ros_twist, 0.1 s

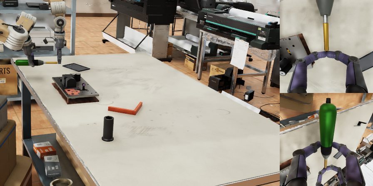R 275 113 854, 8 53 -84, -21 84 51, 27, tips 0 -22 145, 0 22 146. L 413 149 847, 0 0 -100, -25 97 0, 0, tips 0 8 130, 0 -6 130. Base. Camera 833 -2004 1457, 2 94 -33, 100 1 8

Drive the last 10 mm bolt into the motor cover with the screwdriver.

right_twist: {linear: {x: 0.000, y: 0.000, z: 0.000}, angular: {x: 0.00, y: 0.00, z: 0.00}}
right_gripper: {position: 0.012}
right_thumb: {thumb_x: 0.000, thumb_y: 0.000, thumb_z: 0.000}
right_index: {index_x: 0.000, index_y: 0.000, index_z: 0.000}
left_twist: {linear: {x: -0.010, y: -0.004, z: 0.002}, angular: {x: 0.00, y: 0.00, z: 0.00}}
left_gripper: {position: 0.000}
left_thumb: {thumb_x: 0.000, thumb_y: 0.000, thumb_z: 0.000}
left_index: {index_x: 0.000, index_y: 0.000, index_z: 0.000}
cmd_vel: {linear: {x: 0.000, y: 0.000}, angular: {z: 0.00}}
